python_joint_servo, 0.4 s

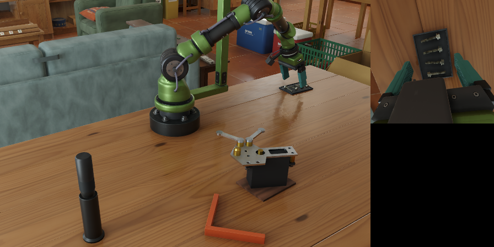R joints -62 52 44 85 -67 49 26, -1 567 43, 2 34 -94, 100 -5 0, 88. Camera 1062 -653 647, -74 49 -46, 55 84 0
arm.servo_j([-1.086, 0.914, 0.770, 1.490, -1.175, 0.858, 0.452])
arm.gripper.move(0.088)

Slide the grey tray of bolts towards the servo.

arm.servo_j([-1.086, 0.919, 0.764, 1.491, -1.177, 0.848, 0.456])
